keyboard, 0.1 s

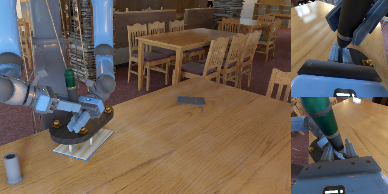R -221 359 787, 80 39 45, 47 6 -88, 37. L -224 438 776, -37 40 -84, -91 4 42, 14. Base. Camera 573, 1 38 92, 100 -3 0

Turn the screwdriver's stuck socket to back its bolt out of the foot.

R> x1 L> x14
